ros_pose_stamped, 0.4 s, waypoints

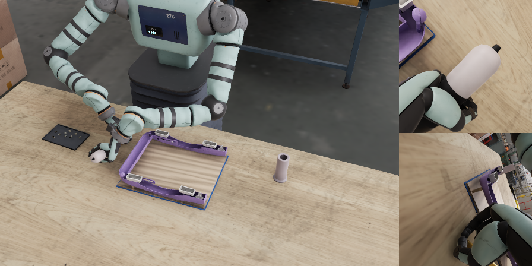R 396 -50 0, 31 4 -95, -15 99 -1, 0, tips 15 33 91, 16 43 91, 6 38 53. L 535 -80 54, 26 -92 -29, -35 -37 86, 0, tips 13 -31 102, 17 -37 103, 4 -35 101. Base. Camera 1477 688 1132, -71 -28 -64, -37 93 1
right_pose: {position: {x: 0.3961, y: -0.0498, z: -0.0004}, orientation: {x: -0.074, y: 0.985, z: 0.006, w: 0.157}}
right_gripper: {position: 0.0000}
right_thumb: {thumb_x: 0.0154, thumb_y: 0.0329, thumb_z: 0.0907}
right_index: {index_x: 0.0161, index_y: 0.0432, index_z: 0.0914}
right_middle: {middle_x: 0.0057, middle_y: 0.0378, middle_z: 0.0527}
left_pose: {position: {x: 0.5345, y: -0.0802, z: 0.0536}, orientation: {x: 0.799, y: -0.071, z: 0.210, w: 0.558}}
left_gripper: {position: 0.0000}
left_thumb: {thumb_x: 0.0131, thumb_y: -0.0313, thumb_z: 0.1018}
left_index: {index_x: 0.0174, index_y: -0.0368, index_z: 0.1031}
left_middle: {middle_x: 0.0036, middle_y: -0.0354, middle_z: 0.1008}
base: {forward: 0.0000, left: 0.0000, turn_left: 0.000}

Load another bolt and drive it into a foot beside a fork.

right_pose: {position: {x: 0.3973, y: -0.0489, z: -0.0026}, orientation: {x: -0.074, y: 0.985, z: 0.006, w: 0.158}}
right_thumb: {thumb_x: 0.0144, thumb_y: 0.0369, thumb_z: 0.0887}
right_index: {index_x: 0.0170, index_y: 0.0392, index_z: 0.0889}
right_middle: {middle_x: 0.0057, middle_y: 0.0368, middle_z: 0.0563}
left_pose: {position: {x: 0.5271, y: -0.0813, z: 0.0515}, orientation: {x: 0.799, y: -0.071, z: 0.212, w: 0.559}}
left_thumb: {thumb_x: 0.0198, thumb_y: -0.0491, thumb_z: 0.0949}
left_index: {index_x: 0.0143, index_y: -0.0156, index_z: 0.0891}
left_middle: {middle_x: 0.0037, middle_y: -0.0352, middle_z: 0.1009}
base: {forward: 0.0006, left: 0.0002, turn_left: 0.000}
